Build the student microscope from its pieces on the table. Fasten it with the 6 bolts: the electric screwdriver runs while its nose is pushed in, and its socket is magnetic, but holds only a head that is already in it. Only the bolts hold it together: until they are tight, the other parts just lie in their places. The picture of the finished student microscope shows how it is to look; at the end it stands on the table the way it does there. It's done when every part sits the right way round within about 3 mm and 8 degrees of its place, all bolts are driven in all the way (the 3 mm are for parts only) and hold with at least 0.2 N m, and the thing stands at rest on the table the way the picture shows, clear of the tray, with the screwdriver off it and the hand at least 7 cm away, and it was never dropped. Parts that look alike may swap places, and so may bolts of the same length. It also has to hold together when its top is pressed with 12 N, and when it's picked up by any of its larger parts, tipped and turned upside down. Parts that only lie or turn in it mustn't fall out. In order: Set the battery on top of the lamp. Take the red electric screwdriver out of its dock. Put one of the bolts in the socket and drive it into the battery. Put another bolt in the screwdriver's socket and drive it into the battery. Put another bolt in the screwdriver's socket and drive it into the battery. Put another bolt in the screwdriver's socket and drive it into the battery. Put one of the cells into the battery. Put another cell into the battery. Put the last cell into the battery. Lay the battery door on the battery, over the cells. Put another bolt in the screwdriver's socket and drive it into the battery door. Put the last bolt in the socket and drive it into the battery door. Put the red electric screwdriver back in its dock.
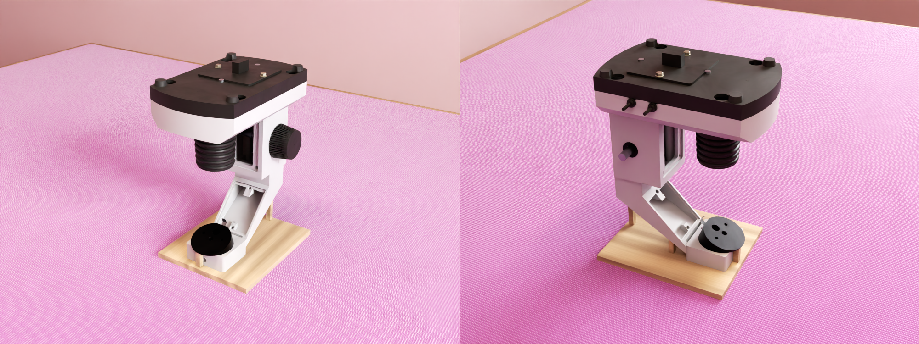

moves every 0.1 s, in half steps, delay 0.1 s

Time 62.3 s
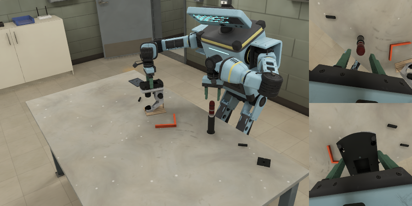C528 R481690677500600500478501597095e496649751 L569684603500600500408500539056e624641550

R500506506
R500510503
R500512500
R500510500
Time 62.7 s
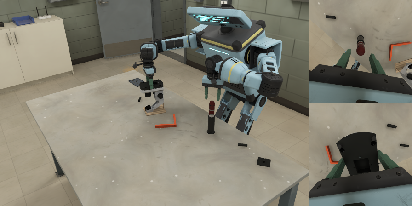C528 R481692678500600500478501598095e497650753 L569684603500600500408500539056e624641550

R500500500
hold
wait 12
R500500500500500500515
hold
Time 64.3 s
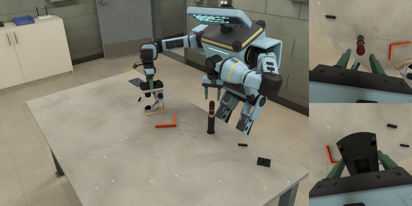C528 R481692678500600499478501598095e497650753 L569684603500600500408500539056e624641550

hold
hold
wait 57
R500496500 L500502500
R500488500 L500508500
